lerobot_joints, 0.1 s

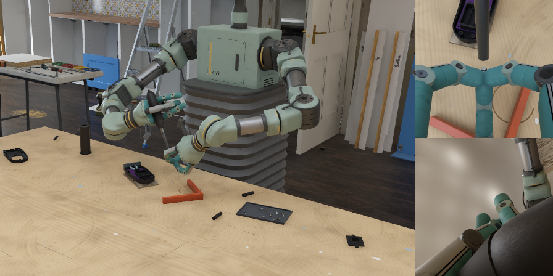R joints 55 24 -71 77 -26 81 -53, 454 49 291, -35 83 43, -94 -27 -23, 28, tips 0 26 135, 15 14 156, -17 9 156. L joints 67 41 -82 87 -77 67 -151, 497 76 100, -13 -76 -63, -91 -16 38, 0, tips 0 8 132, 6 -4 132, -6 -3 131. Torso joints 352. Base. Camera 1780 1125 689, -78 -56 -29, -59 81 3
{"right_j1.pos": 55.1, "right_j2.pos": 23.9, "right_j3.pos": -70.6, "right_j4.pos": 76.8, "right_j5.pos": -25.5, "right_j6.pos": 81.0, "right_j7.pos": -53.1, "right_grip.pos": 20, "right_thumb_x.pos": 0.0, "right_thumb_y.pos": 26.1, "right_thumb_z.pos": 135.5, "right_index_x.pos": 14.9, "right_index_y.pos": 13.9, "right_index_z.pos": 156.3, "right_middle_x.pos": -16.9, "right_middle_y.pos": 8.8, "right_middle_z.pos": 155.8, "left_j1.pos": 66.8, "left_j2.pos": 40.7, "left_j3.pos": -82.3, "left_j4.pos": 86.8, "left_j5.pos": -77.3, "left_j6.pos": 66.9, "left_j7.pos": -150.8, "left_grip.pos": 0, "left_thumb_x.pos": 0.0, "left_thumb_y.pos": 8.2, "left_thumb_z.pos": 131.8, "left_index_x.pos": 6.3, "left_index_y.pos": -4.0, "left_index_z.pos": 131.9, "left_middle_x.pos": -6.1, "left_middle_y.pos": -3.0, "left_middle_z.pos": 131.4, "t1.pos": 351.9, "forward.pos": 0.0, "left.pos": 0.0, "turn_left.pos": 0.0}

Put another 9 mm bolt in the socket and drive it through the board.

{"right_j1.pos": 55.3, "right_j2.pos": 24.0, "right_j3.pos": -70.7, "right_j4.pos": 77.0, "right_j5.pos": -25.6, "right_j6.pos": 80.8, "right_j7.pos": -52.9, "right_grip.pos": 18, "right_thumb_x.pos": 3.0, "right_thumb_y.pos": 34.9, "right_thumb_z.pos": 127.9, "right_index_x.pos": 11.1, "right_index_y.pos": 8.2, "right_index_z.pos": 155.1, "right_middle_x.pos": -14.6, "right_middle_y.pos": 3.2, "right_middle_z.pos": 154.9, "left_j1.pos": 66.8, "left_j2.pos": 40.7, "left_j3.pos": -82.3, "left_j4.pos": 86.9, "left_j5.pos": -77.3, "left_j6.pos": 66.9, "left_j7.pos": -150.8, "left_grip.pos": 0, "left_thumb_x.pos": 0.0, "left_thumb_y.pos": 5.4, "left_thumb_z.pos": 129.7, "left_index_x.pos": 3.0, "left_index_y.pos": -1.5, "left_index_z.pos": 129.1, "left_middle_x.pos": -3.2, "left_middle_y.pos": -1.9, "left_middle_z.pos": 129.2, "t1.pos": 351.9, "forward.pos": 0.0, "left.pos": 0.1, "turn_left.pos": 0.0}
